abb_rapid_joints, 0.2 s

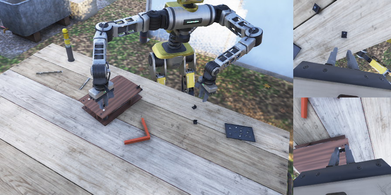R joints 86 80 -91 69 -88 84 137, 402 -583 140, 1 0 -100, 53 -85 0, 19. L joints 92 6 -112 86 -86 68 -7, 422 -23 68, 0 0 -100, -100 -8 0, 30. Torso joints 387. Base. Camera 1151 -653 921, -67 26 -70, 31 95 6
T_ROB_R: MoveAbsJ [85.9,79.5,-91.4,68.9,-88.2,84.4,137.0], vmax, fine, tool0;
T_ROB_R: g_MoveTo 18.9;
T_ROB_L: MoveAbsJ [91.9,6.1,-112.4,85.6,-86.2,68.2,-7.0], vmax, fine, tool0;
T_ROB_L: g_MoveTo 29.5;
Set_torso [386.9];
Set_base [0.0,0.0,0.0];

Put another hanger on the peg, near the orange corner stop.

T_ROB_R: MoveAbsJ [83.4,79.1,-92.1,68.0,-87.7,81.1,136.9], vmax, fine, tool0;
T_ROB_R: g_MoveTo 13.0;
